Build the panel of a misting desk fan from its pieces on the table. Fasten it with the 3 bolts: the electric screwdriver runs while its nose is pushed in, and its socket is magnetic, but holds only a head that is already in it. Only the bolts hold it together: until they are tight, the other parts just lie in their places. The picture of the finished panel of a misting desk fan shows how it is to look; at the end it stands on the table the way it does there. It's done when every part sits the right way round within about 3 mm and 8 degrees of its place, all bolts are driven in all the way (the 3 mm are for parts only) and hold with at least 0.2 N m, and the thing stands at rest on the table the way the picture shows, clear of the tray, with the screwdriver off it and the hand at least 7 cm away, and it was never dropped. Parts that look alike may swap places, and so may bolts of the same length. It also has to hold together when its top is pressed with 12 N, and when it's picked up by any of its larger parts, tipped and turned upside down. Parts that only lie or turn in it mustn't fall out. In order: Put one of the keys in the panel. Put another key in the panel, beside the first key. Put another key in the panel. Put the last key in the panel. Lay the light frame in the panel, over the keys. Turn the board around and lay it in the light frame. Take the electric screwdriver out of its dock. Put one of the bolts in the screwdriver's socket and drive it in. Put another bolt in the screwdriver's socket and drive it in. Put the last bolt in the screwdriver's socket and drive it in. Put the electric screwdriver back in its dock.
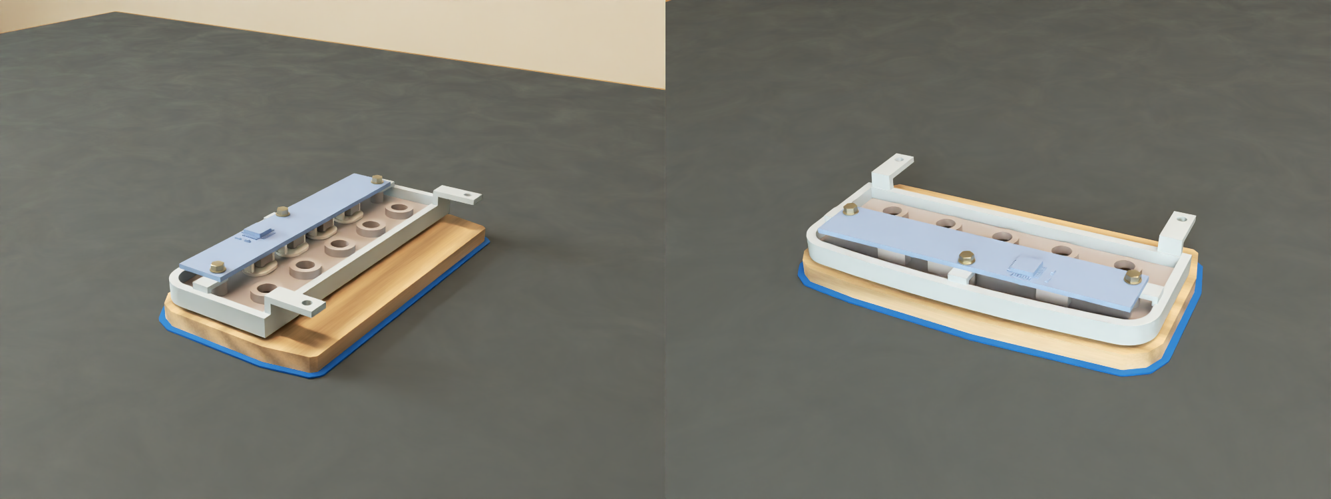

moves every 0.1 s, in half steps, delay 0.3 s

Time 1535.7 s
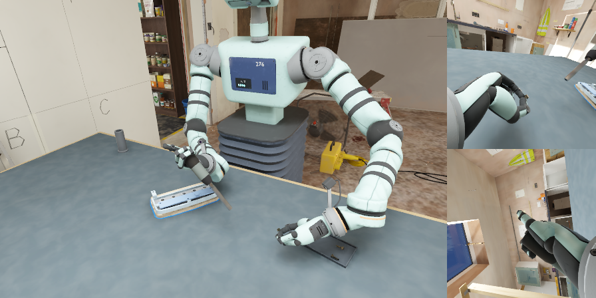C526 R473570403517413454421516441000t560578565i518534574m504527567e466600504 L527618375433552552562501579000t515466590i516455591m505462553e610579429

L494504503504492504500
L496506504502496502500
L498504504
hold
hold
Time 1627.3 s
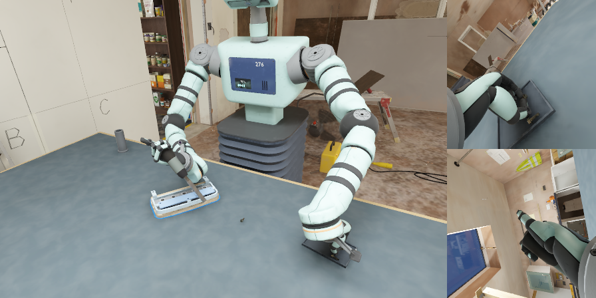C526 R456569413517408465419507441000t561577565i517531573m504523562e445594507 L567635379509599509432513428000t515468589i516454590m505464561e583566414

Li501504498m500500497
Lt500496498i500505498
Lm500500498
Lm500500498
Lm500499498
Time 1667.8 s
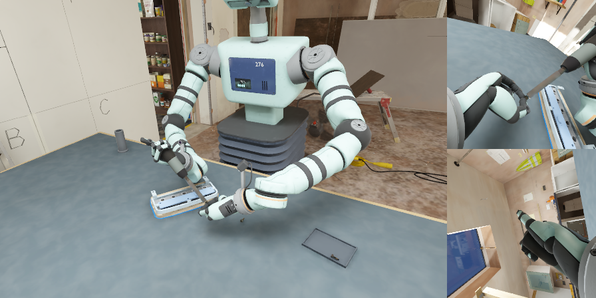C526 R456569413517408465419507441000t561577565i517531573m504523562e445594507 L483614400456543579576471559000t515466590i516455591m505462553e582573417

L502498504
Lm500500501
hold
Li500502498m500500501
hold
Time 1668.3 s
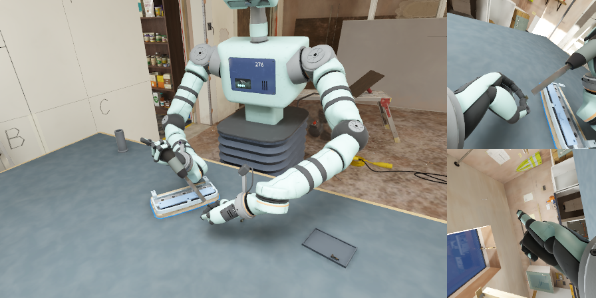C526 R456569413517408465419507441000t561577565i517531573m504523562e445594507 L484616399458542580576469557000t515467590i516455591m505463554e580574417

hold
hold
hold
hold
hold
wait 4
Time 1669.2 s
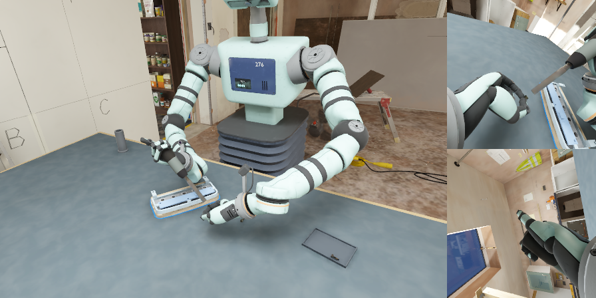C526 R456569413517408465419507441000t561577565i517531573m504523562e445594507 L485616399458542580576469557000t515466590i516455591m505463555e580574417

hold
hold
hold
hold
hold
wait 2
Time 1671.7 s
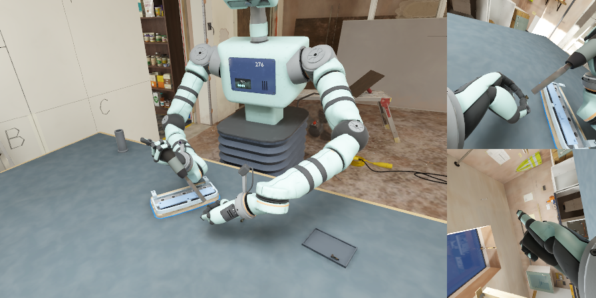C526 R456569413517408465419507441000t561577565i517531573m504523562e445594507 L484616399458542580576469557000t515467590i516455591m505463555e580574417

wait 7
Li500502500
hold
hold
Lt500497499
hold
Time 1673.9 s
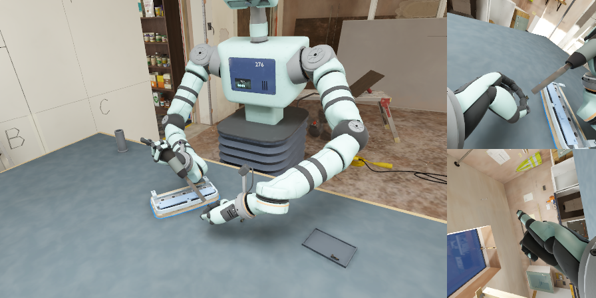C526 R456569413517408465419507441000t561577565i517531573m504523562e445594507 L485616399458542580576469557000t515466590i516455591m505463555e580574417

Lt501497498
hold
hold
hold
hold
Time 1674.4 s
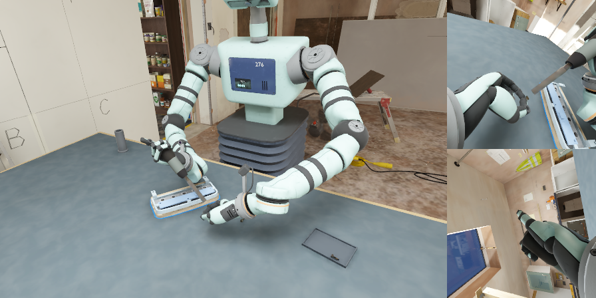C526 R456569413517408465419507441000t561577565i517531573m504523562e445594507 L485616399458542580576469557000t515466591i516455592m505463555e580574417

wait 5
Lt501496498i501503498
L502496502500500504500t501495497i501504497m500500499
L502496502499500510500
L502496502500498518500m500500498
L500496504500496522500
L500498504498496518500
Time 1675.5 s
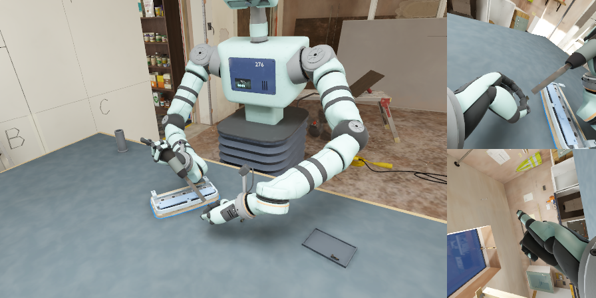C526 R456569413517408466419507441000t561577565i517531573m504523562e445594507 L485616399457542580577470557000t516467590i516455591m505463555e580574418

L502496504499498512500
hold
L500496502502500502500
hold
Li500504498
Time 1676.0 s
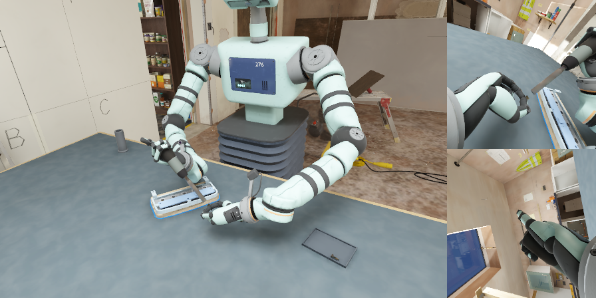C526 R456569413517408465419507441000t561577565i517531573m504523562e445594507 L484616399449535579579482559000t516466590i516455591m505463553e582580421

hold
hold
hold
hold
hold
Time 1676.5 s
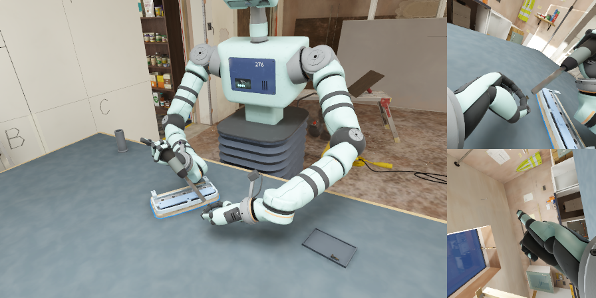C526 R456569413517408465419507441000t561577565i517531573m504523562e445594507 L484616399449534579579483558000t516467590i516455591m505463553e582581422

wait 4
Lt500494497
hold
hold
hold
Li501504498
hold
hold
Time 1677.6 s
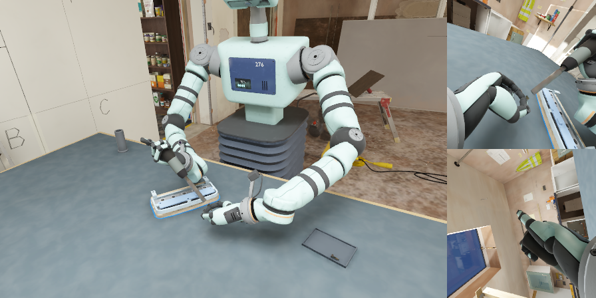C526 R456569413517408465419507441000t561577565i517531573m504523562e445594507 L484616399449534579579482558000t515466591i516455591m505463553e582581422

hold
hold
hold
hold
hold
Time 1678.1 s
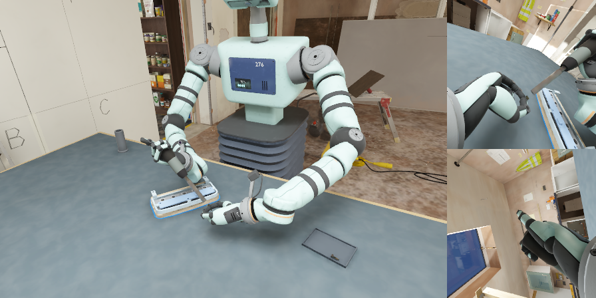C526 R456569413517408465419507441000t561577565i517531573m504523562e445594507 L484616399449534579579482558000t515466591i516455591m505463553e582581422

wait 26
Lt501494496
hold
hold
hold
hold
hold
L500496504498496502500
L497494506496494502500
L497492506496490502500
L495488508496484504500
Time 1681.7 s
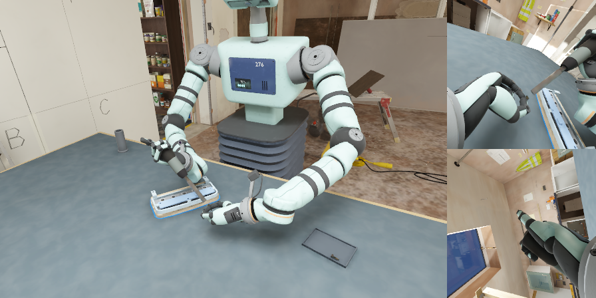C526 R456569413517408465419507441000t561577565i517531573m504523562e445594507 L484616399449534579579482558000t515466590i516455591m505463553e582581422

L495488508498486502500
L495488506
L495490506500498500500
L495494506
L497494506498496502500
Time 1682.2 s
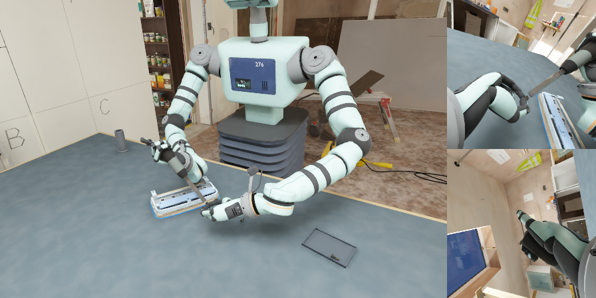C526 R456569413517408466419507441000t561577565i517531573m504523562e445594507 L483614400441535572573486567000t515466590i516455591m505463553e587581422

L497494506496494504500
L499494506494492503500
L499494506494494503500
hold
hold
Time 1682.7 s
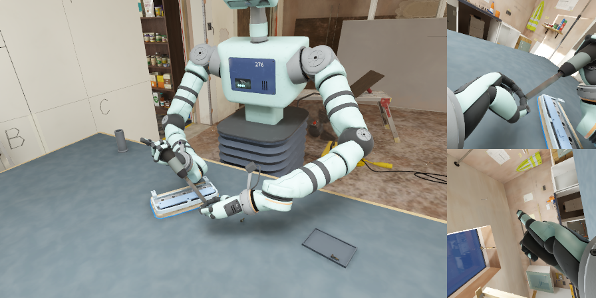C526 R456569413517408465419507441000t561577565i517531573m504523562e445594507 L482613400438536570571488570000t515466590i516455591m505463553e588581423

hold
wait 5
L500498502t501495497i500503499
L502500500
L506504499502502498500
L510508497504504498500t501496497m500500501
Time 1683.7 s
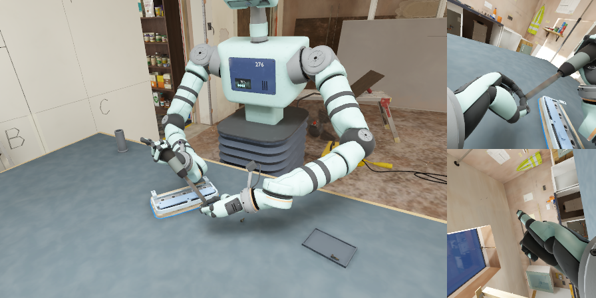C526 R456569413517408465419507441000t561577565i517531573m504523562e445594507 L482613400435536567569491572000t515466590i516455591m505463553e589582423

Ri501499490 L511508495502504498500
L506506497502502498500i500503499
L504500500502502498500t500496498m500500501
L502498502t499498500i500502499m500500501
L500496504500500500500m500500501
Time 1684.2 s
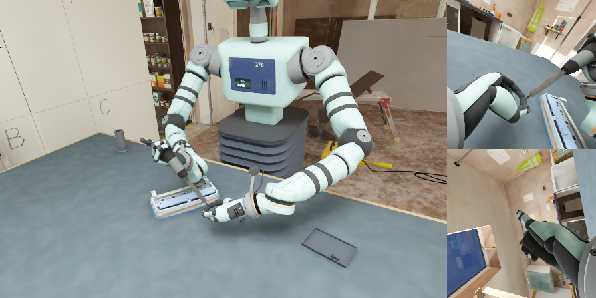C526 R456569413517408465419507441000t561577565i518531573m504523562e445594507 L484615399438536569571488570000t516465589i516456592m505463554e588583424

Li501503498m500500501
hold
hold
hold
L500496502
hold
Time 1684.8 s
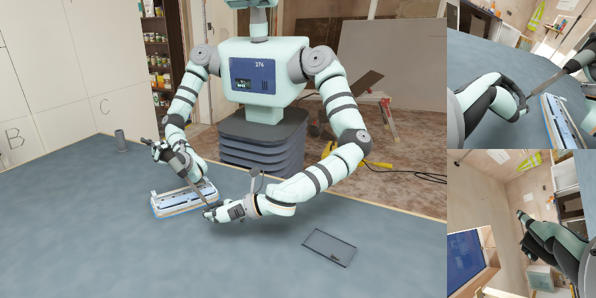C526 R456569413517408465419507441000t561577565i518531573m504523562e445594507 L484615399438535570571487569000t515465590i516456592m505463555e588583424

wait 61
L502496502
L508500499
L519506492i500502499m500500501
L534508482t500501500i500500499m500501503
R500494504 L549506475t499504501i499496500m500500505
R498490504 L560504470t500508501i499493500m500500505
R497488508502502500500 L558502470t500505500i499496500m500500505
R501488512506506505500 L541498476t500506500i499495500m500500503
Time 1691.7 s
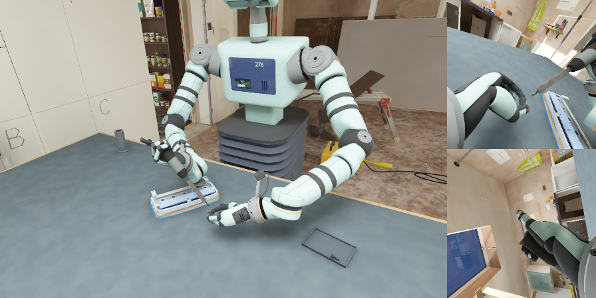C526 R456569413517408465419507441000t561577565i518531573m504523562e445594507 L488617396438535570571487569000t515465590i516456592m505463556e589583424

R506490517509508507500 L524496486
R514494522515514510500 L510496497
R524496523519518514500
R530496523520520516500
R530498523522520517500 L500496502
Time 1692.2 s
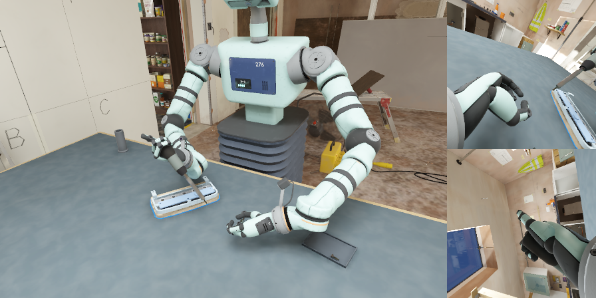C526 R456567415518410461417507445000t561577565i518531573m504523562e443595510 L501618389438535570571487569005t515473590i515448591m505463562e594583425

R532500522522522517500
R532500522520522516500
R532500522520522516500
R532500522520524516500m501502490
R534498524518524516500
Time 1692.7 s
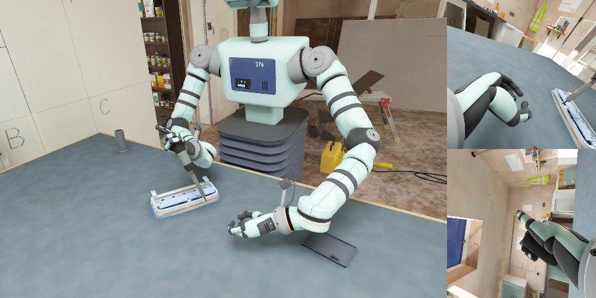C526 R464568420521424439407504463000t561577565i518531573m504523562e448602519 L501618388438535570571487569006t515474590i515447591m505463563e594583425

R534496524518524516500
R534492522518524518500
R532490522516524518500
R530490519516524516500
R528494517515522514500
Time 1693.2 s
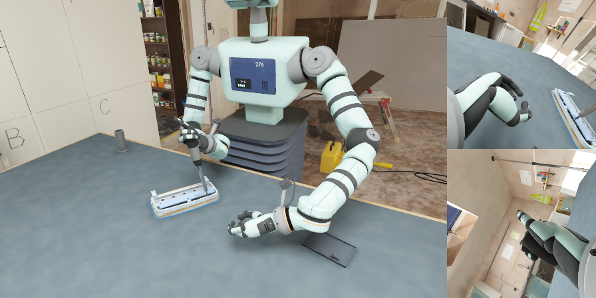C526 R473569425515441421401494486000t561577565i518531573m504522562e460609526 L501618388438535570571487569006t515474590i515447591m505463563e594583425

R523500515511518511500e534504506
R515508510507514509500
R509510507504508504500
R503508506502502502500
hold
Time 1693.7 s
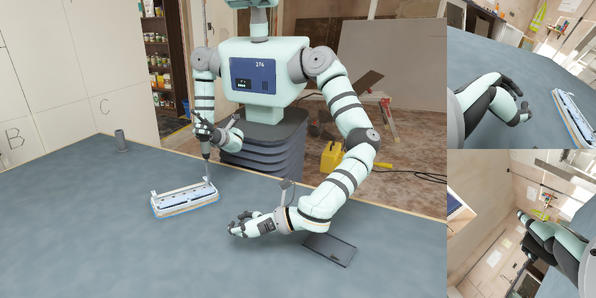C526 R481569429504455411402481505000t561577565i518531572m504522562e474612530 L501618388438535570571487569006t515474590i515447591m505463563e594583425

hold
hold
hold
R500496502502500500500
hold
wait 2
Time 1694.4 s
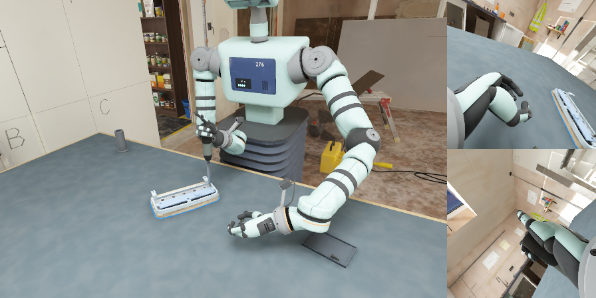C526 R482571430502456410403478508000t561577565i518531572m504522561e475613530 L501618388438535570571487569006t515474590i515447591m505463563e594583425

hold
hold
hold
hold
hold
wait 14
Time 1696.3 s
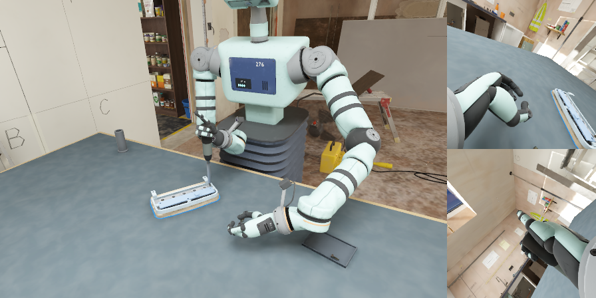C526 R482571430502457410403478508000t561577565i518531572m504522561e475613530 L501618388438535570571487569006t515474590i515447591m505463563e594583425

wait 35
R500498502
R500502504
R500504504
R500504504
R502502504m500502490
R502502502
R500500502
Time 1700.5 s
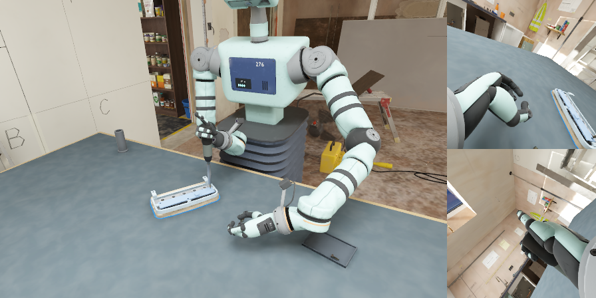C526 R482573430503457410403478508000t561577565i518531572m504522561e475613531 L501618388438535570571487569006t515474590i515447591m505463563e594583425

R500498504
R500498504
hold
hold
hold
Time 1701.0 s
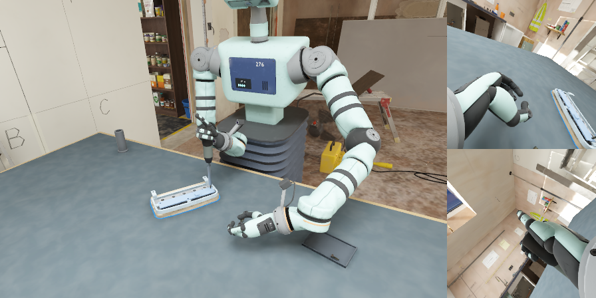C526 R483574430502457410403478508000t561578565i518531572m504522561e475613531 L501618388438535570571487569006t515474590i515447591m505463563e594583425

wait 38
R500498502
R500500502
R500502502
R498504502
R498504504
R500502504
R500500502
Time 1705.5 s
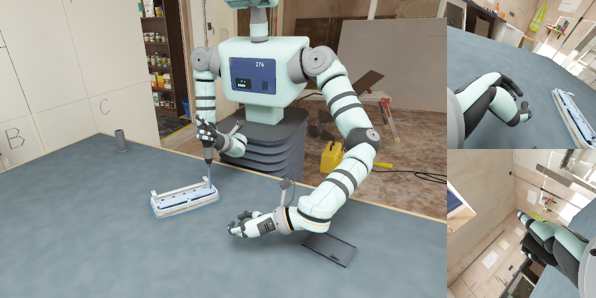C526 R483575430502457410403478508000t561578565i518531572m504522561e475613531 L501618388438535570571487569006t515474590i515447591m505463563e594583425

R500502502
hold
R500502502
hold
R498502504
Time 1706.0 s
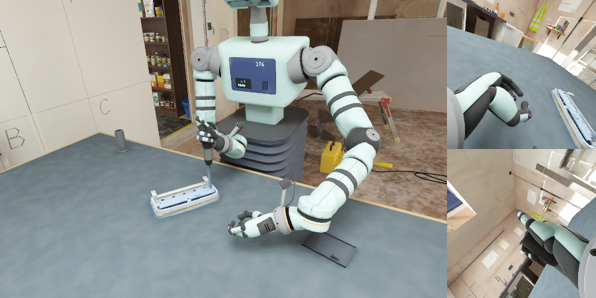C526 R483576430503457410403478508000t561577565i518531572m504522561e475613531 L501618389438535570571487569006t515474590i515447591m505463563e594583425

R498504504
hold
hold
hold
R500504502
hold
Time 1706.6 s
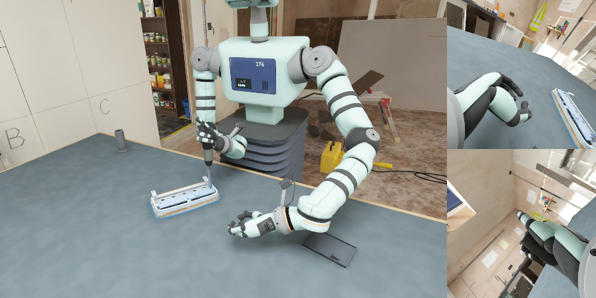C526 R483576430503458409403478508000t561577565i518531573m504522561e475613531 L501618389438535570571487569006t515474590i515447591m505463563e594583425

R498504504
hold
hold
R500504504
hold
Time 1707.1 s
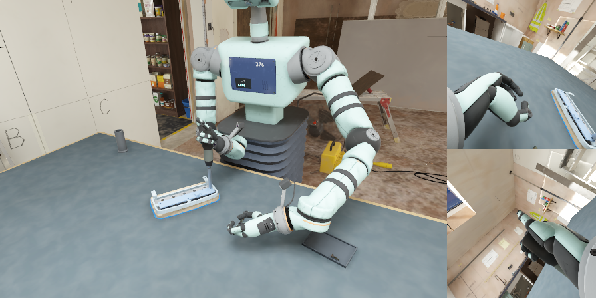C526 R483577430503458409403477508000t561577565i518531573m504522561e475613531 L501618389438535570571487569006t515474590i515447591m505463563e594583425

hold
R498504502
hold
R498504504
R500504504
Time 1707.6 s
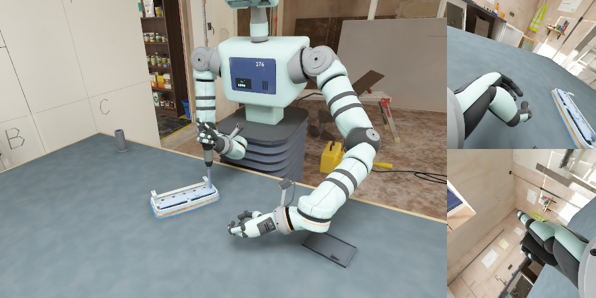C526 R483577430503458409403477508000t561577565i518531573m504522561e475613531 L501618389438535570571487569006t515474590i515447591m505463563e594583425

R500504504
hold
R498504504
hold
R498504504
